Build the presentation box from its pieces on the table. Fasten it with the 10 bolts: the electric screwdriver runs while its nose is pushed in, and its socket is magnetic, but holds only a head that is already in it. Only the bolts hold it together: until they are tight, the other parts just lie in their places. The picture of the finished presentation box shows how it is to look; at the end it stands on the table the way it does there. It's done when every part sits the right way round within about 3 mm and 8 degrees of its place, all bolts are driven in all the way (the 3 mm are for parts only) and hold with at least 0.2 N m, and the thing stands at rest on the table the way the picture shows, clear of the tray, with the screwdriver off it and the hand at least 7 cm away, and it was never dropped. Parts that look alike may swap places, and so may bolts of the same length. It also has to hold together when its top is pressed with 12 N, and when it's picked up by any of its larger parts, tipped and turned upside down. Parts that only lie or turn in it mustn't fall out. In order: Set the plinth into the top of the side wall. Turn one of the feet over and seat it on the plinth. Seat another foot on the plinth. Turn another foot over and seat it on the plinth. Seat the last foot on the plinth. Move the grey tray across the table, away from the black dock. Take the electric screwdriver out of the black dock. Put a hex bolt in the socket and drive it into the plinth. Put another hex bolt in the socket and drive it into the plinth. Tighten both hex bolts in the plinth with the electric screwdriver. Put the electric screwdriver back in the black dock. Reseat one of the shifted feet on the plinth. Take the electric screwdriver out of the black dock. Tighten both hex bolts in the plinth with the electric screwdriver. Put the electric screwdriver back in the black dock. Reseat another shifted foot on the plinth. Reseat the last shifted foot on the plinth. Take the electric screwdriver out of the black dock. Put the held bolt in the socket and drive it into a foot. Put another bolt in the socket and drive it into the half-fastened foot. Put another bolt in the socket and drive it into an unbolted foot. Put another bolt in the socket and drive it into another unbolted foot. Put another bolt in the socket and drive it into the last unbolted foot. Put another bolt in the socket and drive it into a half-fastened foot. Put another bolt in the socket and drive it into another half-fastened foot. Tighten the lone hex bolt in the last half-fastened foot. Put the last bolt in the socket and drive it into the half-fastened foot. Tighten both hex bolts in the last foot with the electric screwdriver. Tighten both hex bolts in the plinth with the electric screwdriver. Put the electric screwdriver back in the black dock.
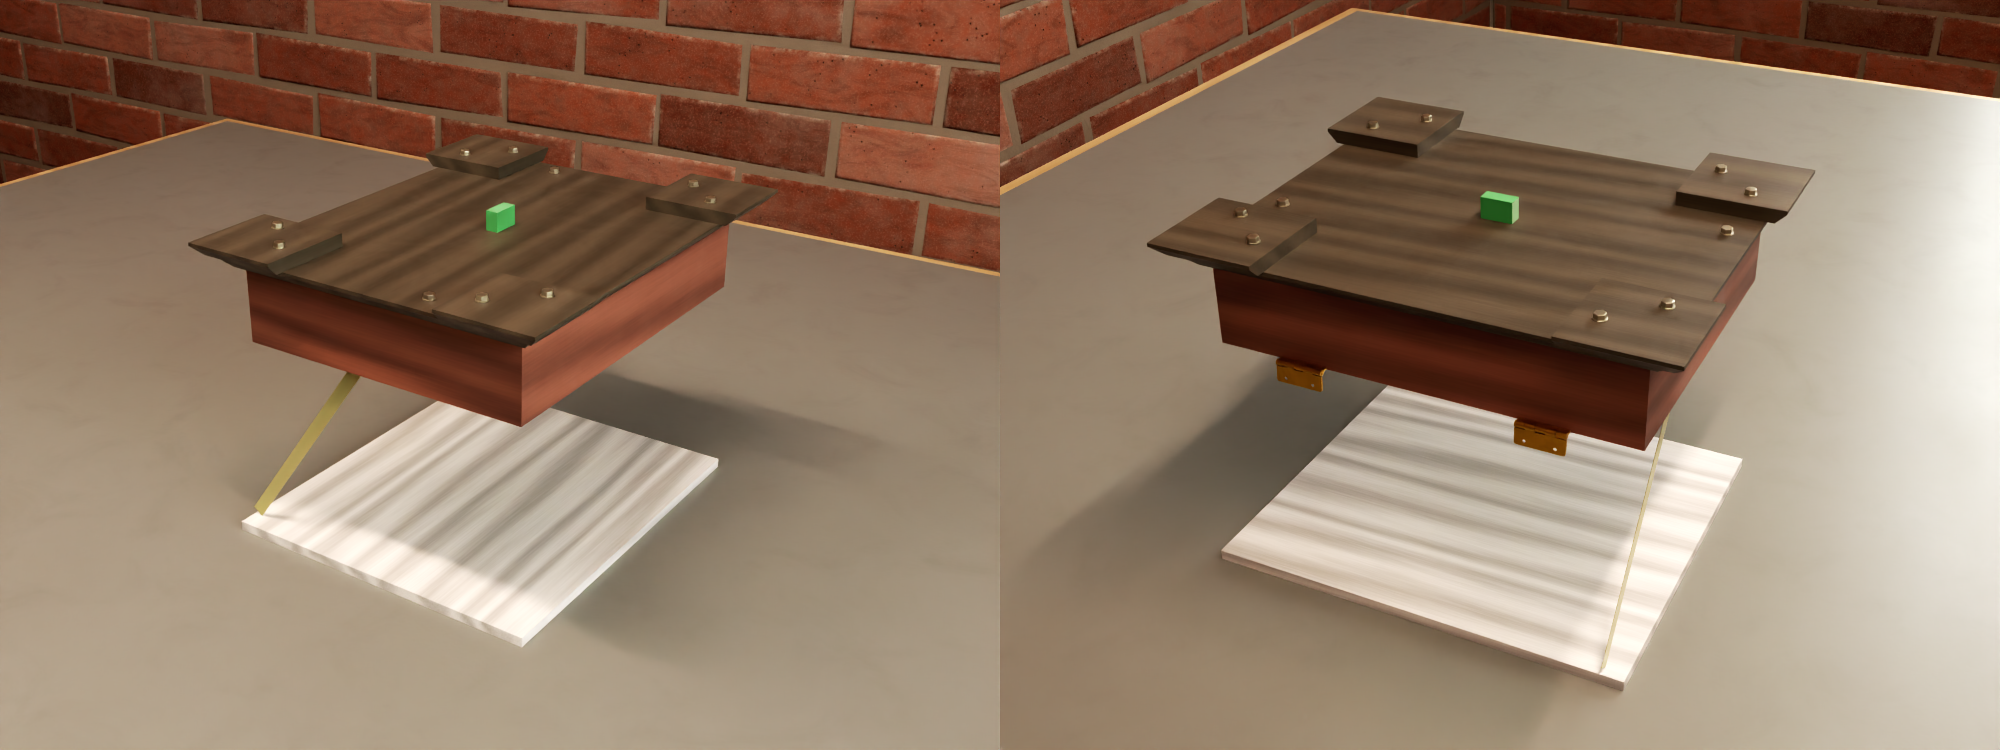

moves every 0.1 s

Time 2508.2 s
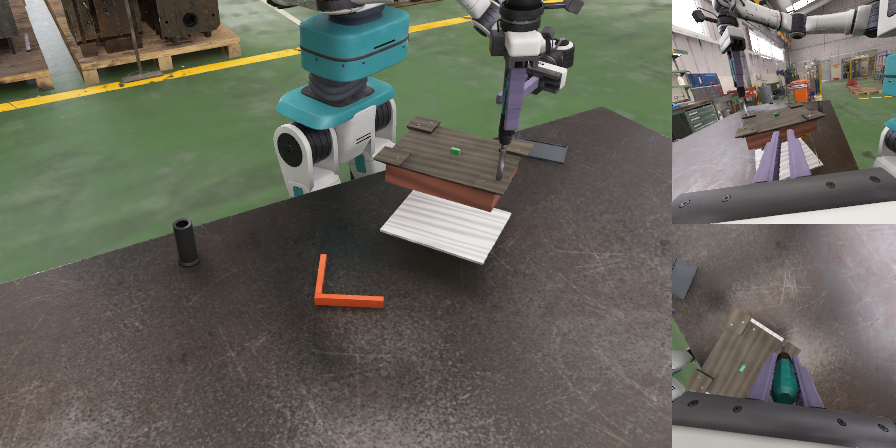C537 R579625490507600500502500400027e502569509 L596648565431514429428500569013e611637682

R498500501500449500500
R498500501500450500500
R498499500501450501500
R499500500500449501500
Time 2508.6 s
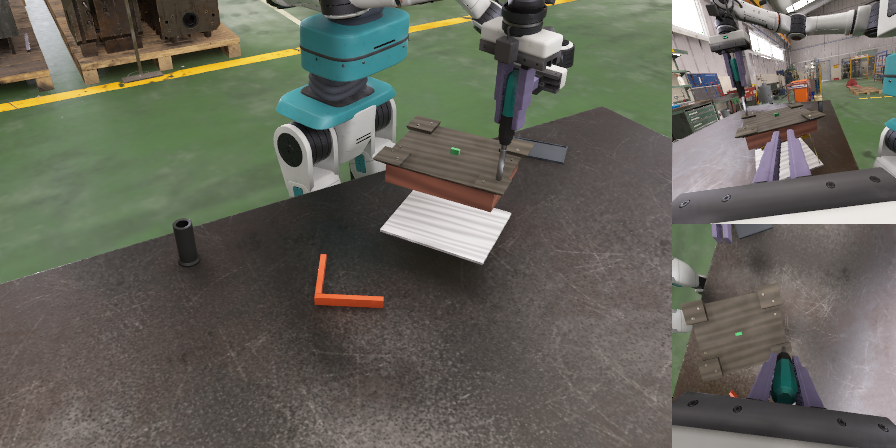C537 R579625491506600506571500430027e504571509 L596648565431514429428500569013e611637682

R499500500500449501500
R499500500500450501500
R499499500500450500500
R500499500499449500500
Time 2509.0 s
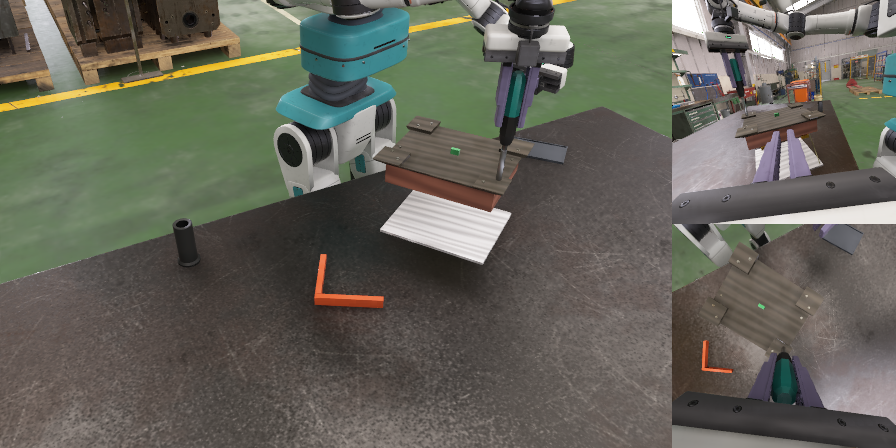C537 R579625491501600508600499500027e508572511 L596648565431514429428500569013e611637682

R500499499499449500500
R500499499500450500500
R500499499499451500500
R500499500499465500500
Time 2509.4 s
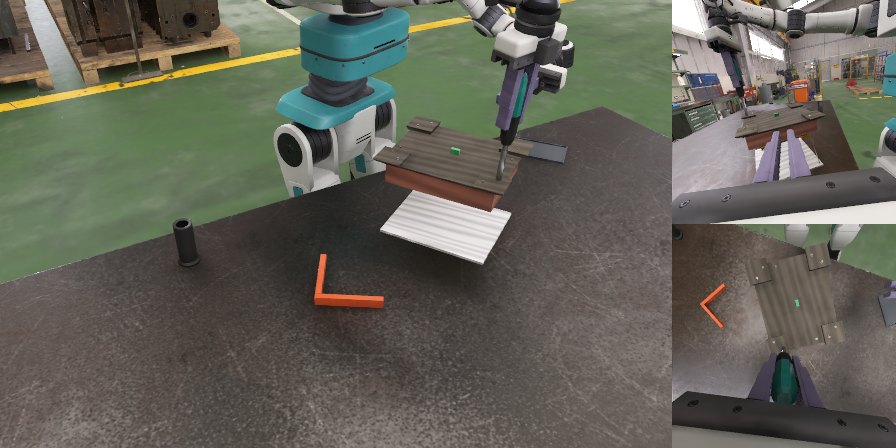C537 R579625491495600506574500567027e513571514 L596648565431514429428500569013e611637682

R500499499499485500500
hold
hold
hold
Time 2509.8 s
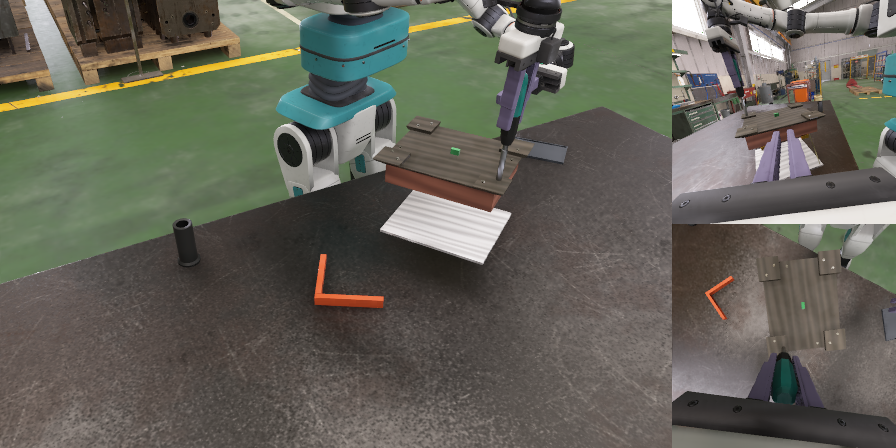C537 R579625491495600506570500572027e513571514 L596648565431514429428500569013e611637682

hold
hold
hold
hold
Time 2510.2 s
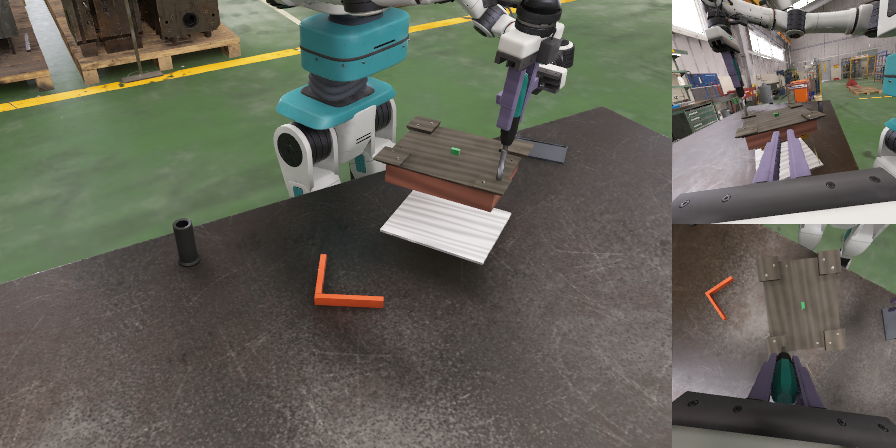C537 R579625491495600506570499572027e513571514 L596648565431514429428500569013e611637682

hold
R500498500
R500496500
R500492500
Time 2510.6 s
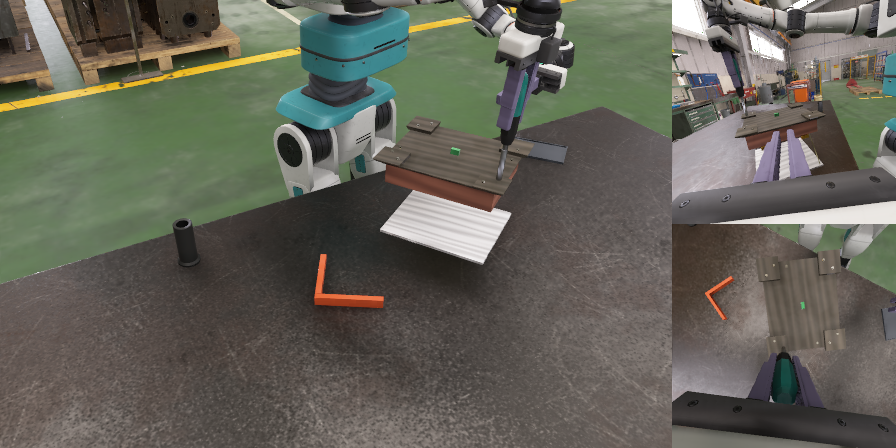C537 R579625491495600506570499571027e513571514 L596648565431514429428500569013e611637682

R500489499
R497493498499499500500
R494497496500498500500
R490499493501497500500
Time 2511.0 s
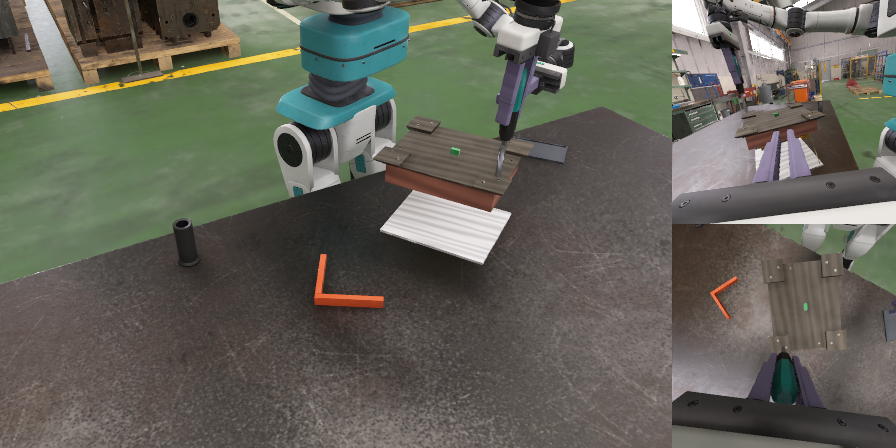C537 R577622489495600505568500573027e512570514 L596648565431514429428500569013e611637681

R487499491501497500500
R490500493500498500500
R495501498
R499502500
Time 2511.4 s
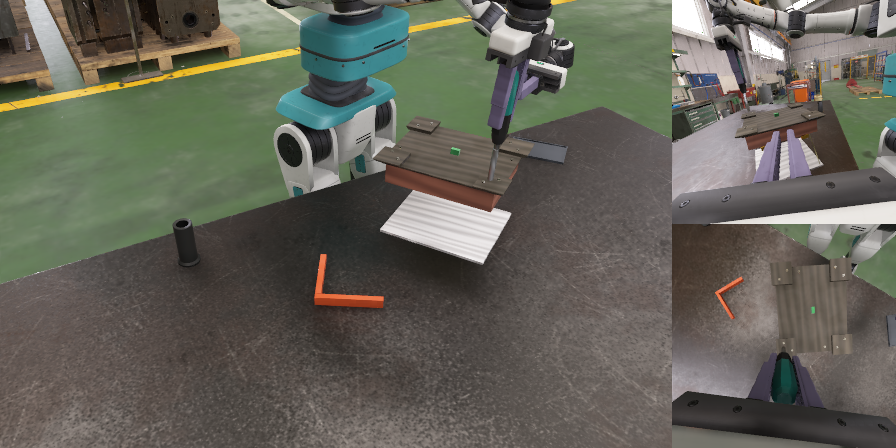C537 R573623487495600505567500575027e509570512 L596648565431514429428500569013e611637682

hold
R500501500
R500501500
R500501500
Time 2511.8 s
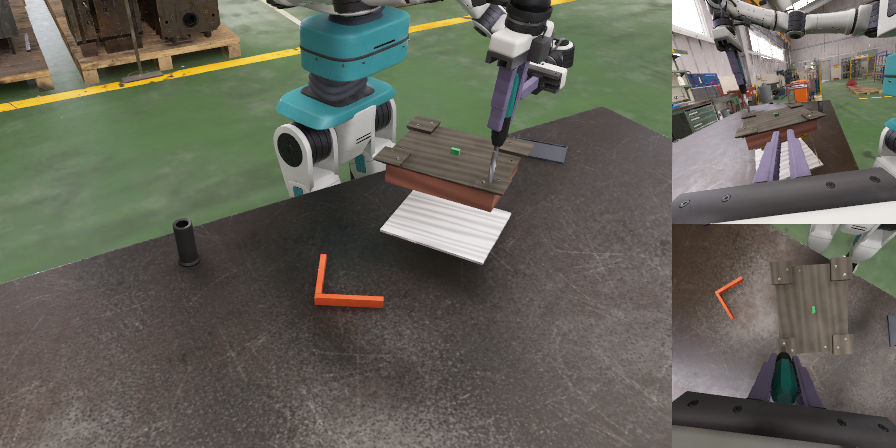C537 R574623487495600505567500575027e509571512 L596648565431514429428500569013e611637682

R500501500
hold
hold
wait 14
R499499501
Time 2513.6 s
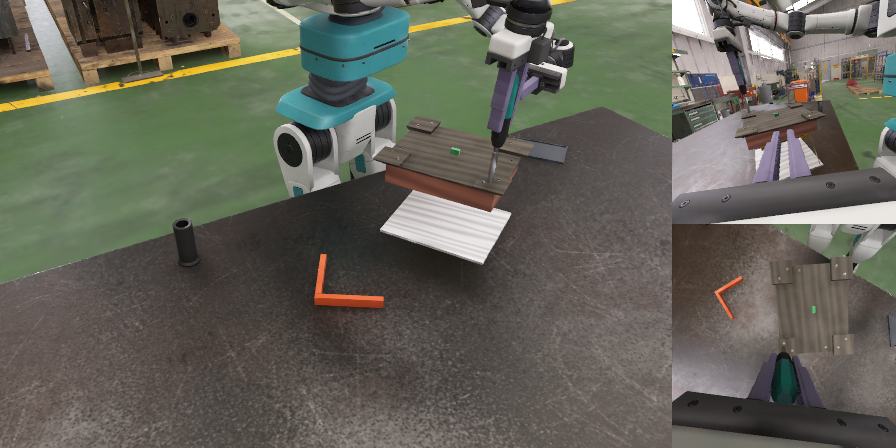C537 R574624487495600505567500575027e509571512 L596648565431514429428500569013e611637682

R498499502
R497498503
R496498504
R495499504
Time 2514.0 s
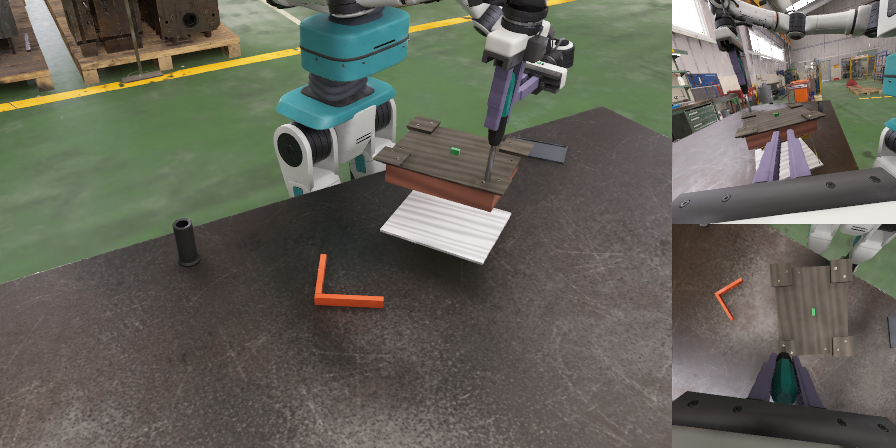C537 R572624488495600505567500575027e507571511 L596648565431514429428500569013e611637682

R496500503
R497500502
R498499502
hold
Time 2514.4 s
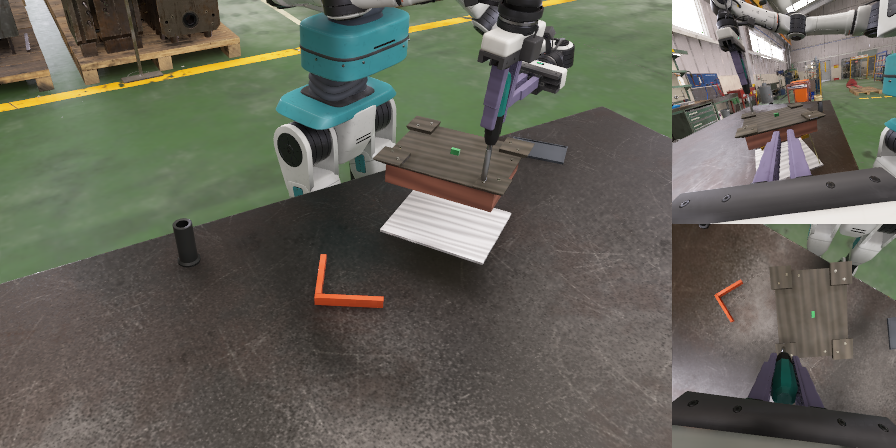C537 R571624489495600505567500575027e504571509 L596648565431514429428500569013e611637681

hold
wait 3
R501500499
R502502498
R502503499500511500500
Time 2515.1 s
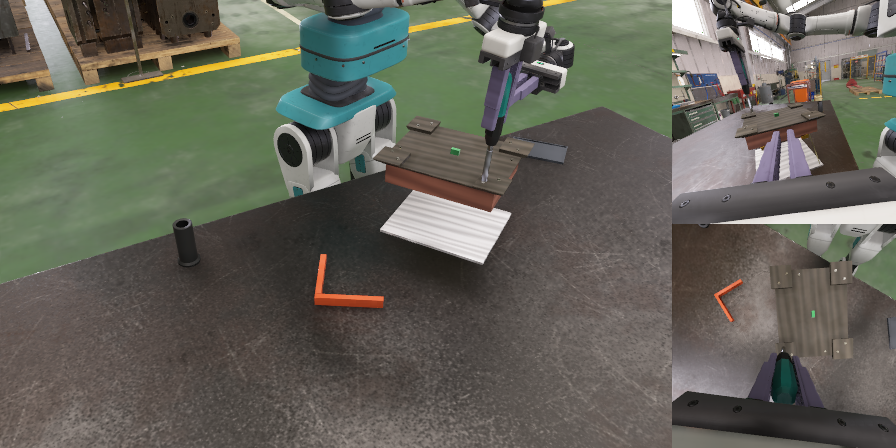C537 R571624489495600505567500575027e505571510 L596648565431514429428500569013e611637682

R501502500500525500500e496498498
R500502501500531500500
R499502500500533500500
R499502500500533500500
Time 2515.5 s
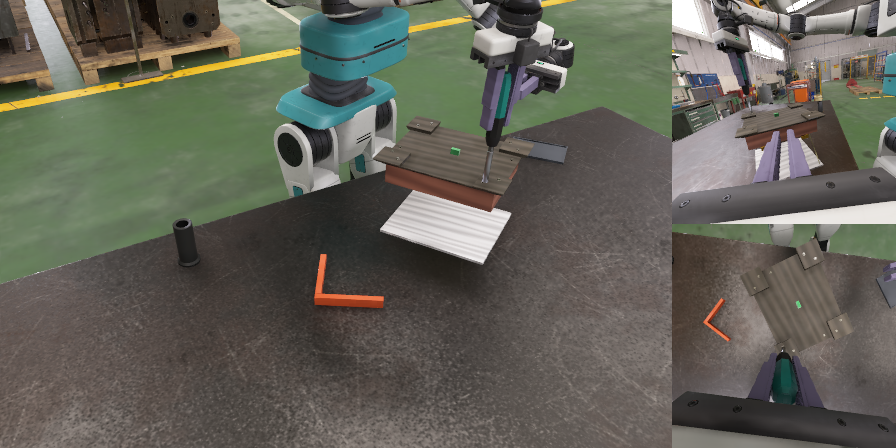C537 R572624489498600506592500539027e503571509 L596648565431514429428500569013e611637681

R498501500501533500500
R498502500501533500500
R500502499500532500500
R500502499500532501500
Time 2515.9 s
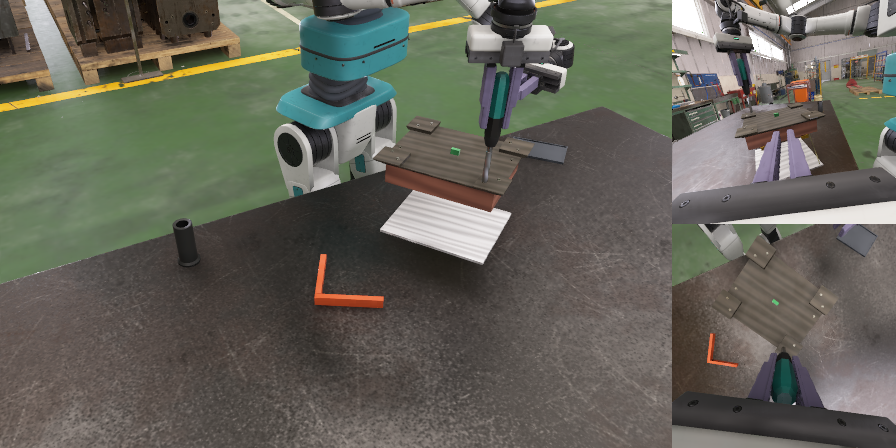C537 R571624488501600507600499490027e500571508 L596648565431514429428500569013e611637681

R501501500500533501500
R500501501500533500500
R500501501501533500500
R500502500501533500500
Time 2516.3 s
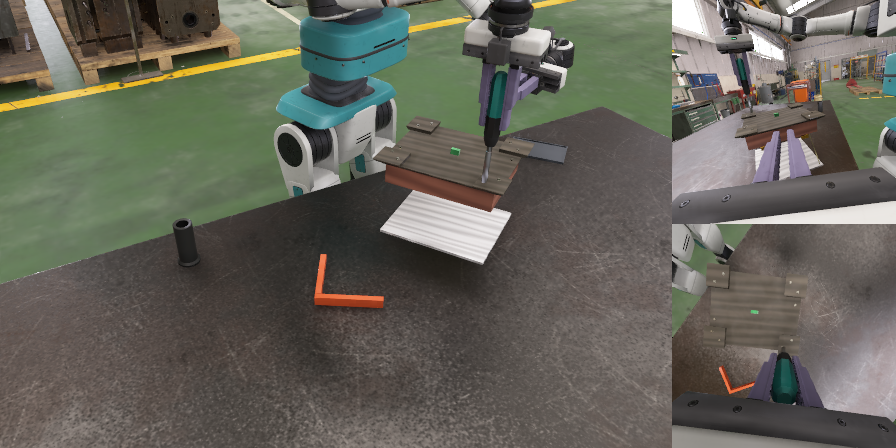C537 R571624488504600505582500443027e498571507 L596648565431514429428500569013e611637681

R499502501500532500500
R499501501500532500500
R499501500501533500500
R499502499501533500500e495496499
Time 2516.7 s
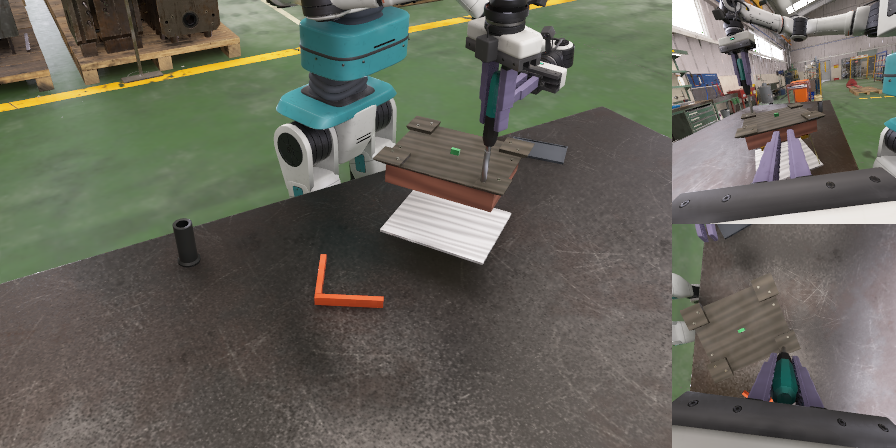C537 R571624488506600503544500410027e496571506 L596648565431514429428500569013e611637681

R500502499500533500500
R501501500500533500500
R501501499500532500500
R501501499500532500500
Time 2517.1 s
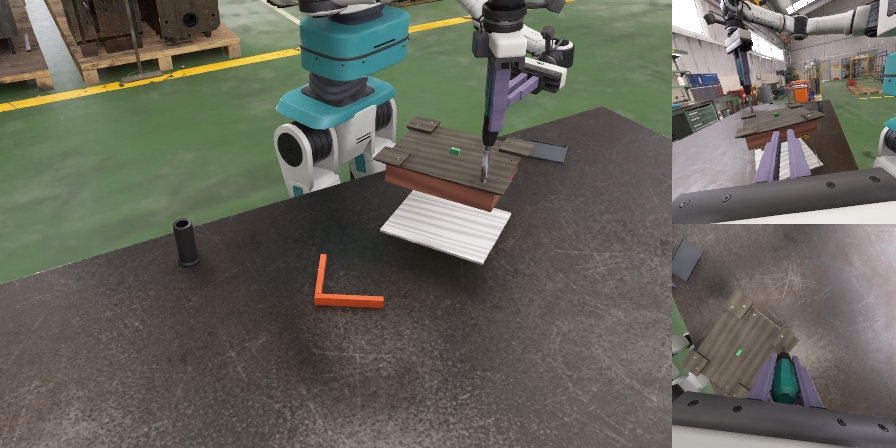C537 R571624488507600500496500400027e495569506 L596648565431514429428500569013e611637681

R502501499500533500500
R502502500499533500500
R501502500499533500500
R499501500500533500500
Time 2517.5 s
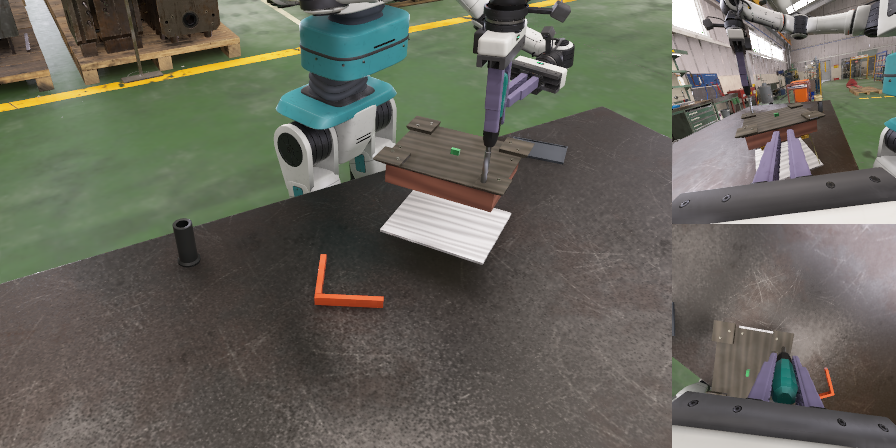C537 R571625488505600496447500415027e495569506 L596648565431514429428500569013e611637681

R498499500500533500500
R499499500500533500500
R499499500500533500500
R500499500500532500500
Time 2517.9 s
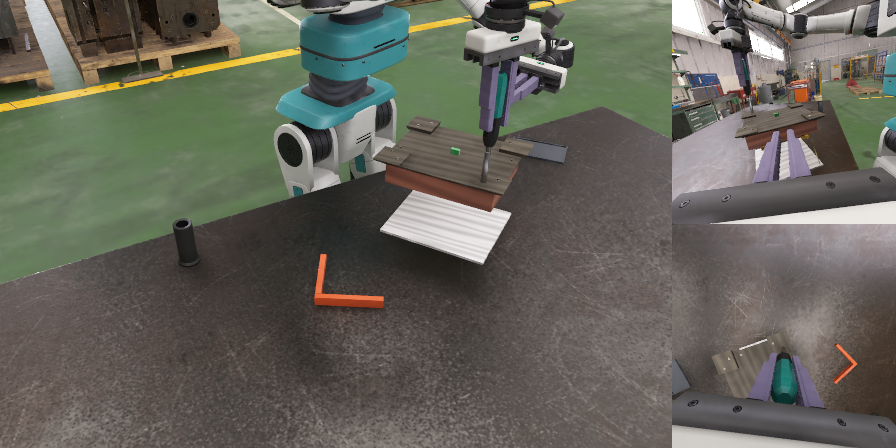C537 R571625488504600494413500451027e496568507 L596648565431514429428500569013e611637681

R500500500500532500500
R501500500500533500500e507495504
R501499500500533500500
R501499501500533500500
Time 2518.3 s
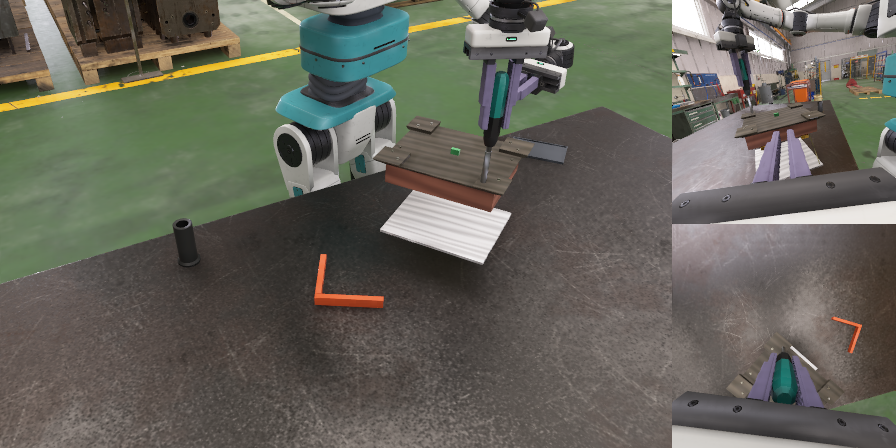C537 R571625488500600493400500499027e498566508 L596648565431514429428500569013e611637682

R501499501500533500500
R500499501500533500500
R499499501500532500500
R499499500500532499500
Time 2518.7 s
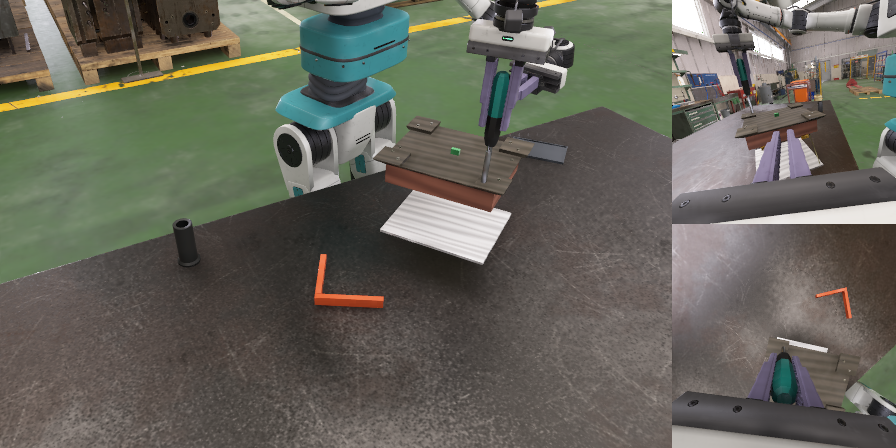C537 R571625489496600494412500548027e501566509 L596648565431514429428500569013e611637682

R499499500500533500500
R500499500500533500500
R501499500500532500500
R501499500500521500500
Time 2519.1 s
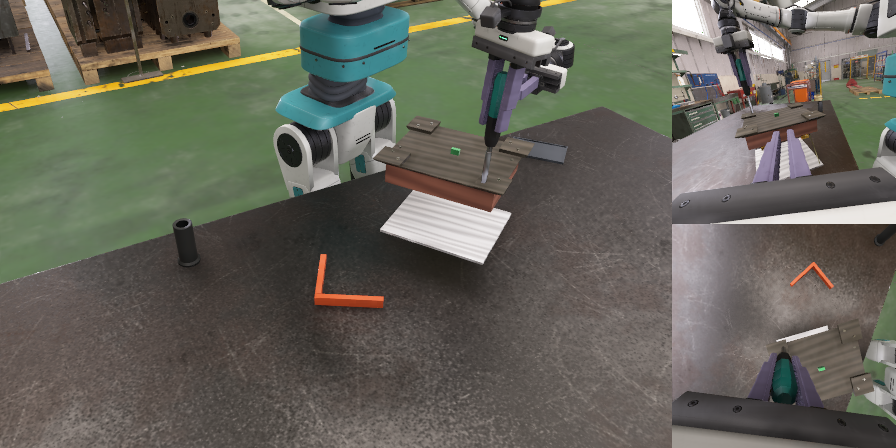C537 R571625489494600497446499584027e503566510 L596648565431514429428500569013e611637682

R501499500499508499500
hold
hold
R501499499500500500500
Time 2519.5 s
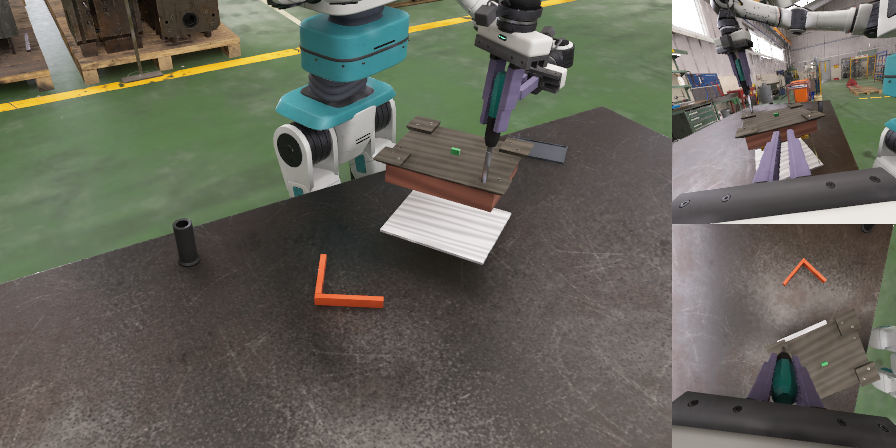C537 R571625489494600497452500588027e503566510 L596648565431514429428500569013e611637682

R501499500
hold
R500499500
hold
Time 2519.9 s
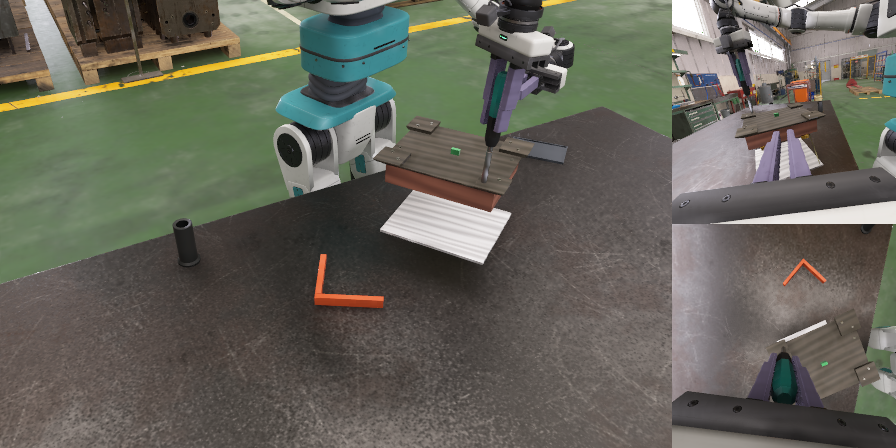C537 R571625489493600497452500588027e504566511 L596648565431514429428500569013e611637682

R500499500500495499500
R500499500500476499500
R501499500500458500500
R501499500500451500500
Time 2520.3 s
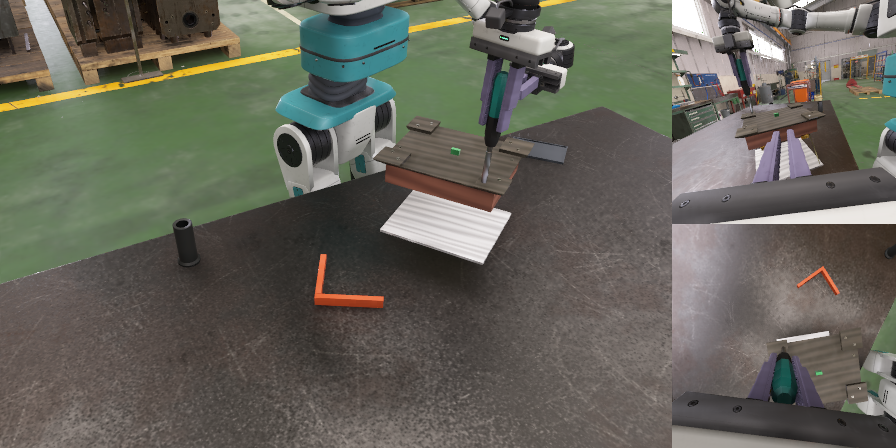C537 R571625489495600495425500566027e502566510 L596648565431514429428500569013e611637682

R501499500500450499500
R500499500500450499500
R500499501500450500500e491499496
R500499500500450500500
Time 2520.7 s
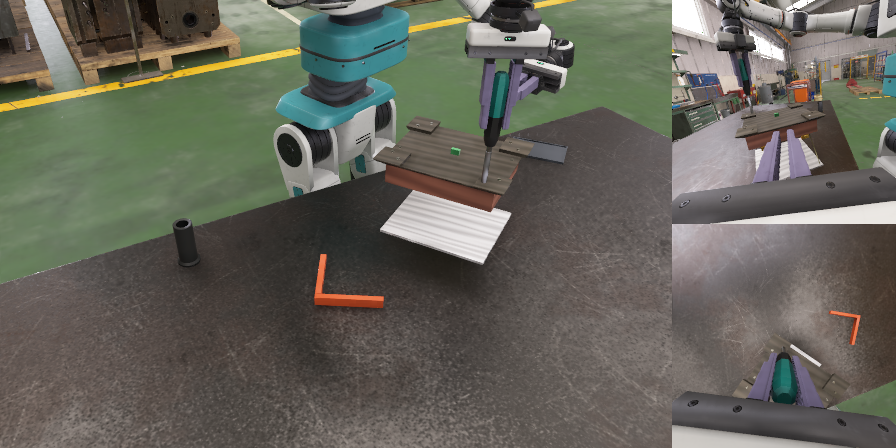C537 R571625488500600493400500496027e498567508 L596647565431514429428500569013e611637681

R500499500500450500500
R500499500500450500500
R500499500500450500500
R500499500500450500500
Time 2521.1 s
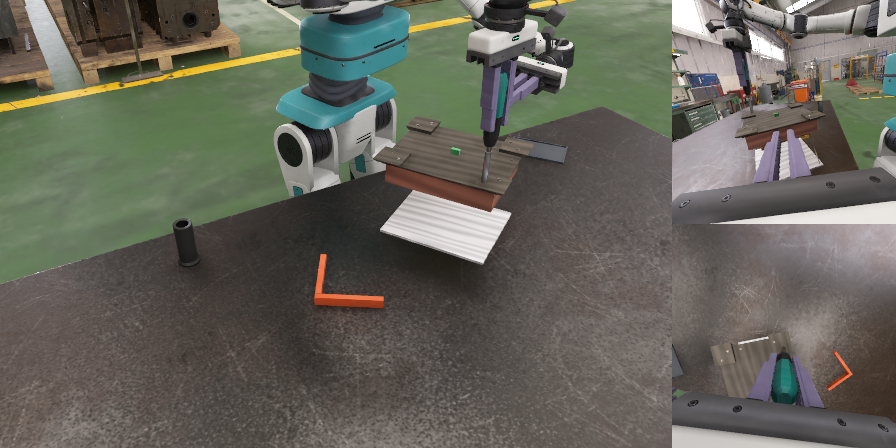C537 R571625488505600495431500428027e495568506 L596648565431514429428500569013e611637681

R499499500500450500500
R499499500500450501500
R500499500499449501500
R499499500499449500500
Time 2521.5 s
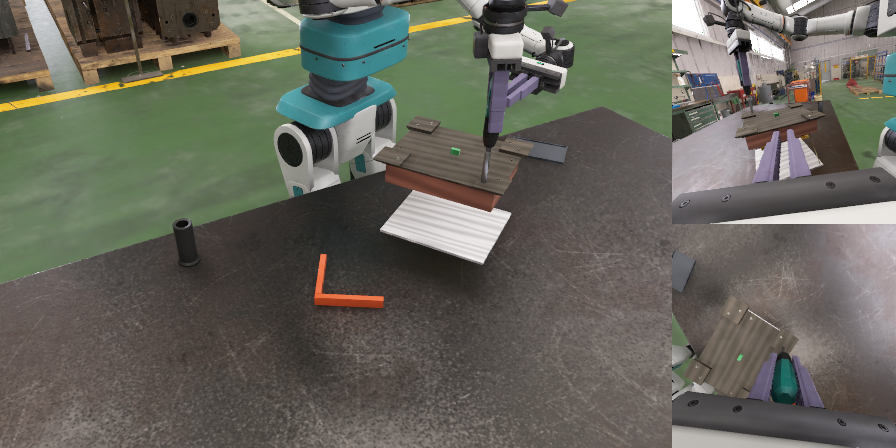C537 R571625488507600500501500400027e495570506 L596648565431514429428500569013e611637681

R499499500500450500500
R499499499499450500500
R499499500499449500500
R500499500499449500500e509498503
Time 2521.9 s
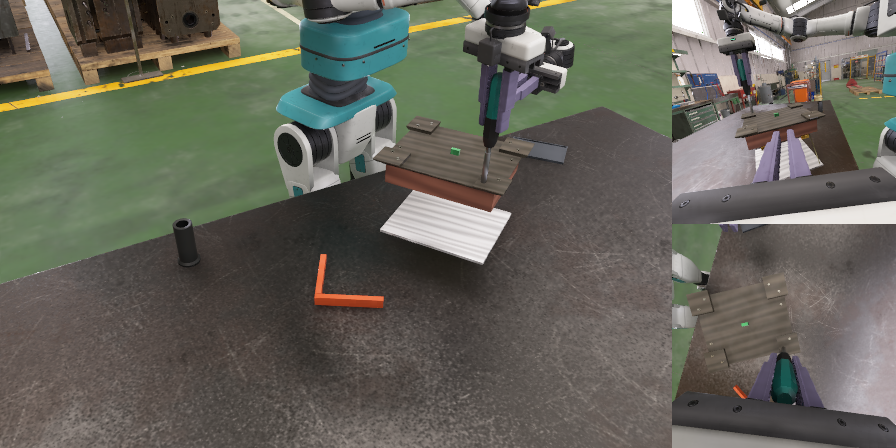C537 R571625488506600506571500429027e497572506 L596648565431514429428500569013e611637681

R500499500499450500500
R500499500498450500500
R500499499498449500500
R500499499499449500500
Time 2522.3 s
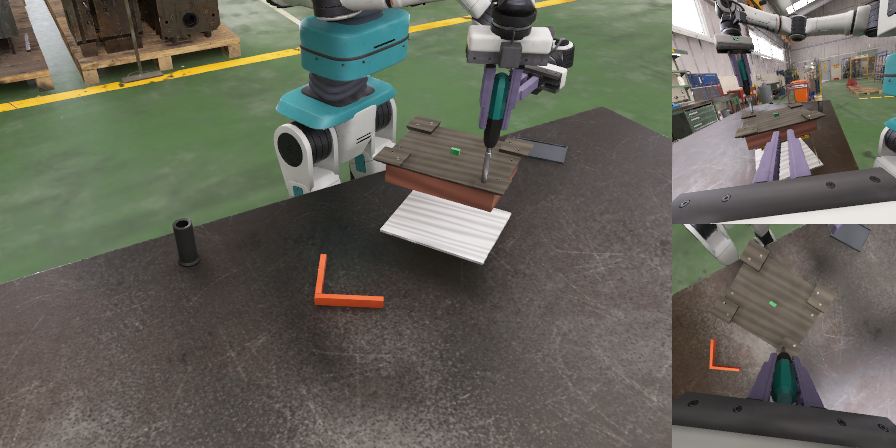C537 R571625489500600508600500499027e501572508 L596648565431514429428500569013e611637681

R500498499499450500500
R501498499499450500500
R501499499499455500500
R501499499499473499500
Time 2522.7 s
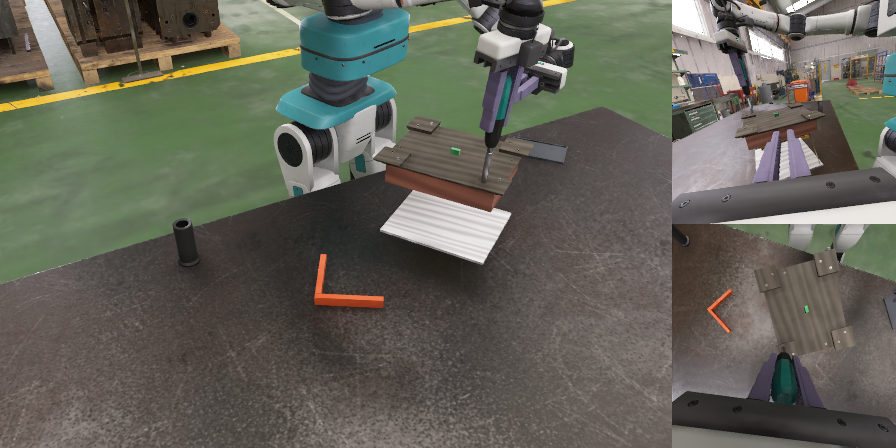C537 R571625489494600506575500566027e505572510 L596648565431514429428500569013e611637681

R501499499499491499500
hold
hold
hold
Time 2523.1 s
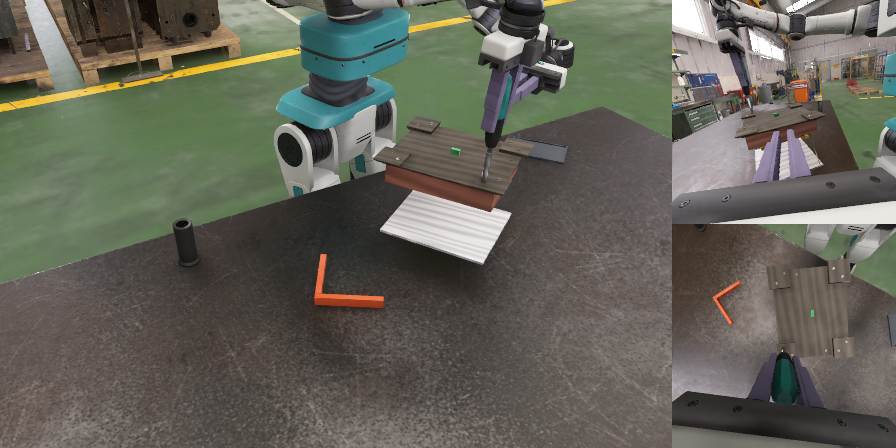C537 R571625489494600505569500572027e506572510 L596648565431514429428500569013e611637681

hold
hold
hold
hold
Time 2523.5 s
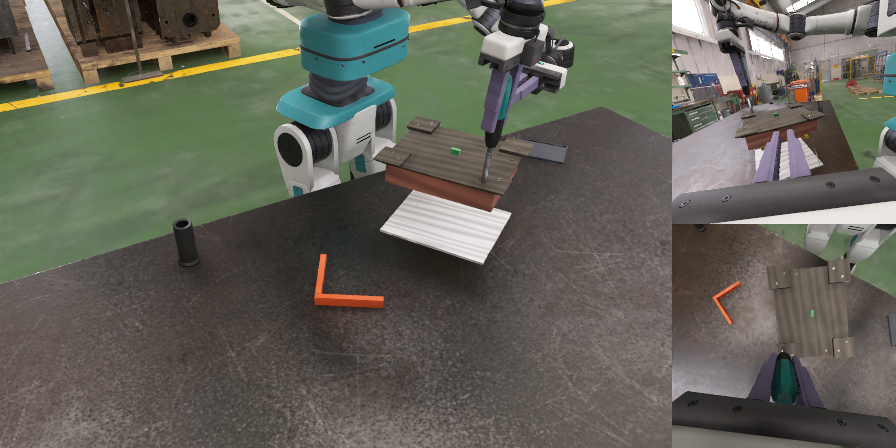C537 R571625489494600505569500572027e506572510 L596648565431514429428500569013e611637681

hold
hold
hold
hold
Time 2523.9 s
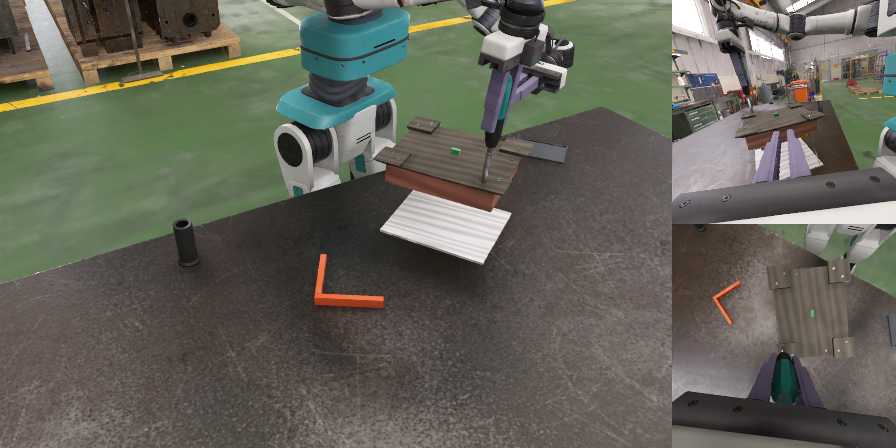C537 R571625489494600505569500572027e506572510 L596648565431514429428500569013e611637681

hold
hold
hold
hold
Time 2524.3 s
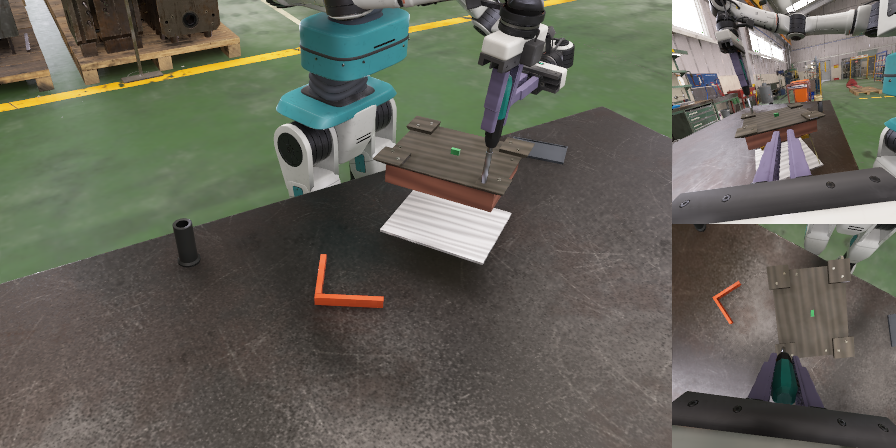C537 R571625489494600505569500572027e506572510 L596648565431514429428500569013e611637681

hold
hold
hold
hold
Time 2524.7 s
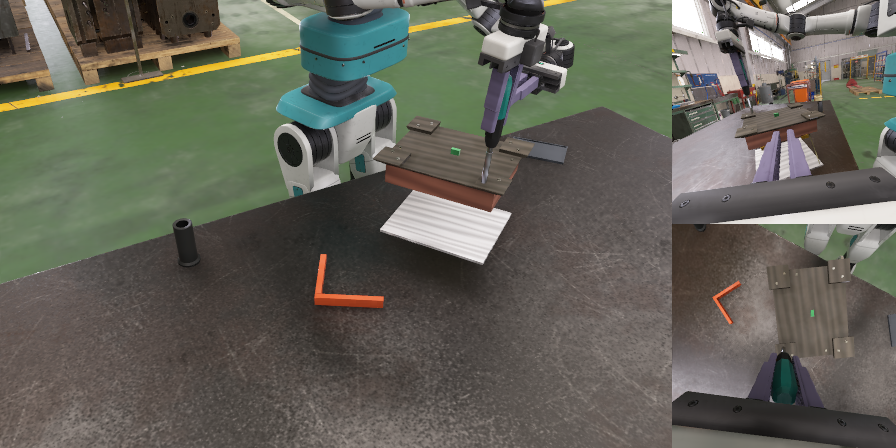C537 R571625489494600505569500572027e506572510 L596648565431514429428500569013e611637681

hold
hold
hold
hold
